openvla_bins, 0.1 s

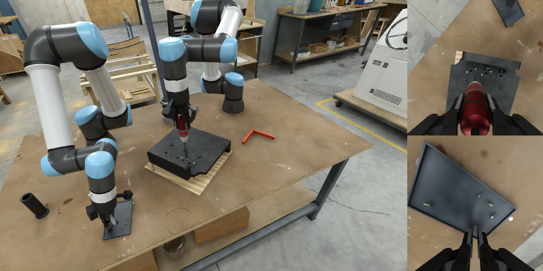R -343 323 724, -13 88 46, 73 40 -55, 8. L -82 -45 771, 5 78 62, -93 -20 32, 37. Camera 724, -5 -78 -63

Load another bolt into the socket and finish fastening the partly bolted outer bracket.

128 129 128 128 128 128 27 128 128 128 128 128 128 81
